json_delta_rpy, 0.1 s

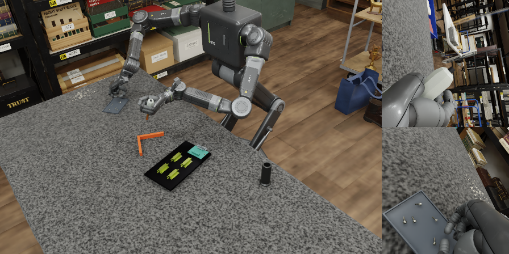R 515 -355 36, -3 -1 -100, 76 -65 -2, 1, tips 18 35 106, 18 59 108, 6 43 74, -10 40 66, -21 39 60. L 619 58 260, 81 -52 27, -59 -70 40, 0, tips 35 -65 102, 20 -40 65, 6 -39 65, -10 -35 61, -22 -33 58. Base. Camera 1223 1295 1155, -46 -64 -61, -78 62 -5

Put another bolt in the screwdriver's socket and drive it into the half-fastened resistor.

{"right": {"rotation": {"roll": 0.6, "pitch": -0.4, "yaw": 4.2}}}
